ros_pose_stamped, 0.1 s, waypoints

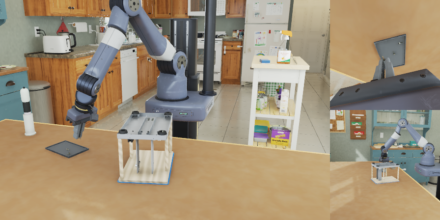R 462 -266 62, -10 -36 -93, 96 -27 0, 6. Base. Camera 1422 394 484, -92 -29 -28, -30 95 0
pose: {position: {x: 0.4616, y: -0.2662, z: 0.0620}, orientation: {x: 0.782, y: 0.594, z: -0.150, w: 0.113}}
gripper: {position: 0.0062}
base: {forward: 0.0000, left: 0.0000, turn_left: 0.000}

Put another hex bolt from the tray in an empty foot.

pose: {position: {x: 0.4518, y: -0.2471, z: 0.1055}, orientation: {x: 0.757, y: 0.606, z: -0.194, w: 0.150}}
gripper: {position: 0.0003}
base: {forward: 0.0000, left: 0.0003, turn_left: 0.000}
